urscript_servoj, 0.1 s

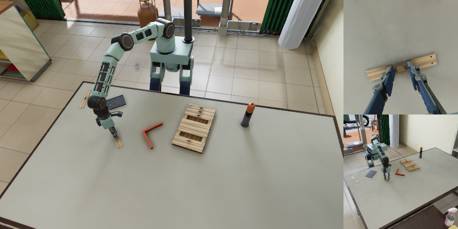R joints 25 70 27 49 -27 66 48, 684 -163 26, 0 0 -100, 77 64 1, 34. Torso joints 312. Base. Camera 1196 396 1025, -57 -20 -80, -24 97 -8
servoj([0.4303, 1.2190, 0.4659, 0.8611, -0.4780, 1.1455, 0.8316])
rq_move(192)
set_torso([0.312])
set_base([0.000, 0.000, 0.0000])

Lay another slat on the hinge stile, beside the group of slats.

servoj([0.4313, 1.2188, 0.4660, 0.8584, -0.4775, 1.1481, 0.8295])
rq_move(236)
